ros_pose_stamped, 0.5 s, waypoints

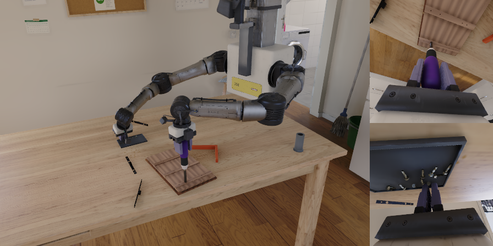R 666 -373 23, -2 -49 -87, 100 -3 0, 6. L 640 181 186, 0 0 -100, -100 -3 0, 35. Base. Camera 1201 984 763, -52 -73 -43, -80 60 -4
right_pose: {position: {x: 0.6661, y: -0.3726, z: 0.0230}, orientation: {x: 0.694, y: 0.673, z: -0.184, w: 0.178}}
right_gripper: {position: 0.0058}
left_pose: {position: {x: 0.6399, y: 0.1809, z: 0.1860}, orientation: {x: -0.716, y: 0.698, z: 0.001, w: 0.000}}
left_gripper: {position: 0.0346}
base: {forward: 0.0000, left: 0.0000, turn_left: 0.000}

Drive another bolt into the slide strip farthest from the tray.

right_pose: {position: {x: 0.6656, y: -0.3725, z: 0.0241}, orientation: {x: 0.694, y: 0.673, z: -0.184, w: 0.177}}
right_gripper: {position: 0.0030}
left_pose: {position: {x: 0.6389, y: 0.1809, z: 0.1810}, orientation: {x: -0.716, y: 0.698, z: 0.000, w: 0.001}}
left_gripper: {position: 0.0014}
